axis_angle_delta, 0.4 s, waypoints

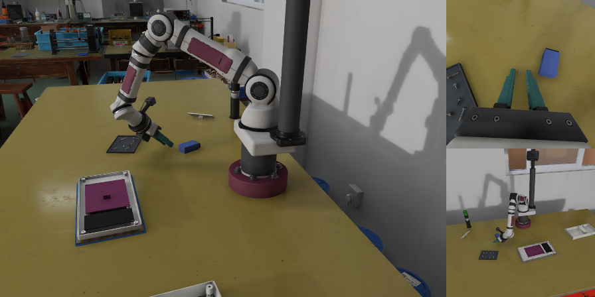R 236 -307 784, -54 -48 -69, -66 76 -1, 22. Camera 314 918 1303, -20 -89 -41, -97 22 0

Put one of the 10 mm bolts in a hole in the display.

position: -0.3 -0.3 0.3; rotation: 0.68 -0.74 0.00 27.0
